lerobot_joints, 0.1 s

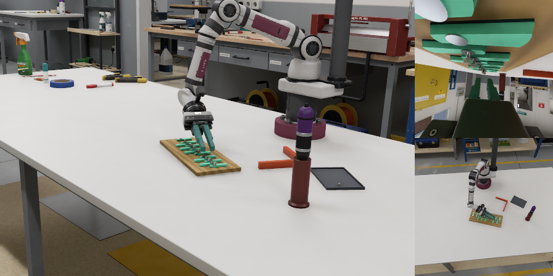R joints 23 62 101 64 80 -4, 459 46 810, 41 83 -38, -89 45 0, 14. Camera 1346 1030 1213, -64 -71 -27, -75 66 2
{"j1.pos": 23.4, "j2.pos": 62.4, "j3.pos": 100.6, "j4.pos": 63.6, "j5.pos": 79.9, "j6.pos": -4.4, "grip.pos": 18}

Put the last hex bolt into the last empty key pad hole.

{"j1.pos": 20.3, "j2.pos": 53.7, "j3.pos": 107.2, "j4.pos": 66.5, "j5.pos": 71.7, "j6.pos": 2.3, "grip.pos": 14}
